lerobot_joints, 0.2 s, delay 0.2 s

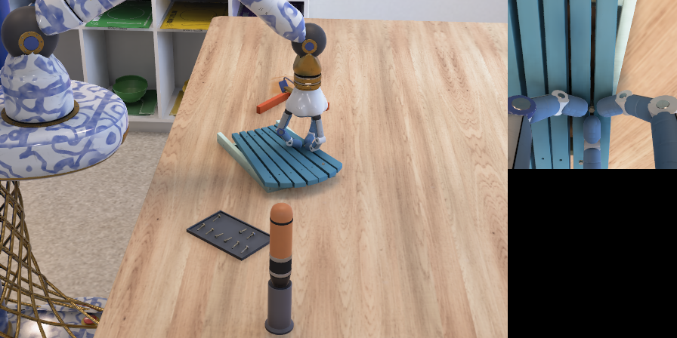R joints -19 58 -12 75 14 48 -3, 612 120 34, 0 0 -100, 99 12 0, 12, tips 0 -14 133, 12 7 133, -12 7 133. Torso joints 527. Base. Camera 632 -1567 903, -7 87 -48, 100 8 0
{"j1.pos": -19.4, "j2.pos": 58.0, "j3.pos": -12.0, "j4.pos": 75.3, "j5.pos": 13.7, "j6.pos": 48.1, "j7.pos": -3.0, "grip.pos": 9, "thumb_x.pos": 0.0, "thumb_y.pos": -14.4, "thumb_z.pos": 132.5, "index_x.pos": 12.2, "index_y.pos": 7.0, "index_z.pos": 132.5, "middle_x.pos": -12.2, "middle_y.pos": 6.7, "middle_z.pos": 132.6, "t1.pos": 526.8, "forward.pos": 0.0, "left.pos": 0.0, "turn_left.pos": 0.0}

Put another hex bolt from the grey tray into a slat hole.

{"j1.pos": -17.3, "j2.pos": 57.7, "j3.pos": -8.8, "j4.pos": 75.3, "j5.pos": 10.0, "j6.pos": 47.8, "j7.pos": -14.5, "grip.pos": 9, "thumb_x.pos": 0.0, "thumb_y.pos": -14.5, "thumb_z.pos": 132.5, "index_x.pos": 13.1, "index_y.pos": 7.8, "index_z.pos": 133.4, "middle_x.pos": -12.4, "middle_y.pos": 6.7, "middle_z.pos": 132.6, "t1.pos": 526.8, "forward.pos": -0.1, "left.pos": 0.1, "turn_left.pos": 0.0}
